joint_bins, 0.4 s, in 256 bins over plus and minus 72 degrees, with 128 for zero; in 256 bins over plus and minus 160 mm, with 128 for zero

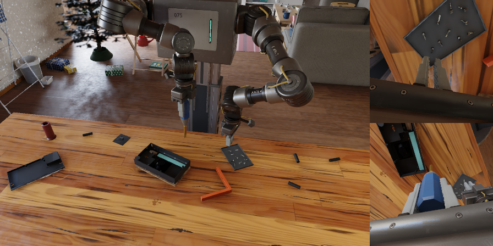R joints 106 -7 -106 106 -68 10 128, 402 39 277, -1 0 -100, -97 26 1, 34. L joints 73 30 -123 127 -63 -36 78, 298 223 60, 0 0 -100, 96 -26 -1, 11. Torso joints 823. Base. Camera 1221 291 892, -75 -23 -62, -28 96 -2

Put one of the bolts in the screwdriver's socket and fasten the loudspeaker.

128 128 128 128 128 128 128 0 125 128 128 125 130 127 124 25 128 128 128 128
